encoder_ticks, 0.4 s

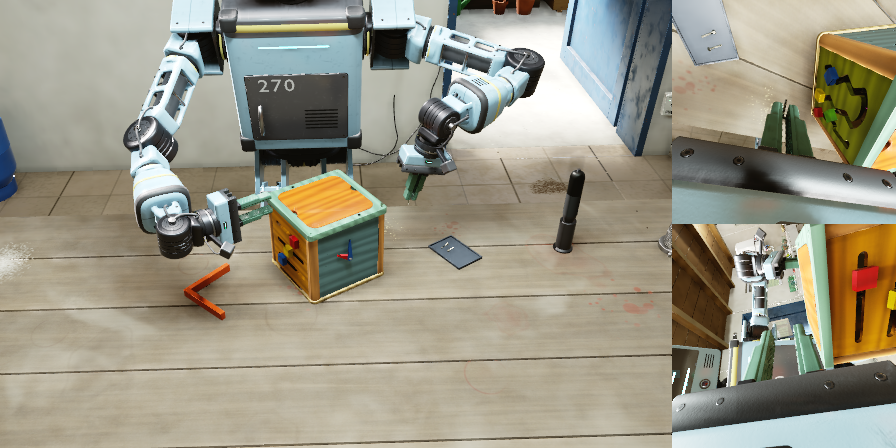R joints 81 19 -66 45 -29 99 -9, 513 -62 243, -52 85 1, -1 1 -100, 24. L joints 78 70 -69 126 86 -77 66, 369 271 166, -1 -26 -97, 24 -94 25, 6. Torso joints 465. Base. Camera 1756 80 1049, -82 1 -57, 2 100 -2
2972,2262,1294,2562,1720,3170,1947,24,2935,2846,1257,3477,3032,1170,2799,6,465,0,0,2048

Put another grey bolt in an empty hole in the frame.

2972,2262,1294,2564,1720,3169,1947,24,2995,2676,1281,3382,3261,1019,3008,0,465,0,0,2048
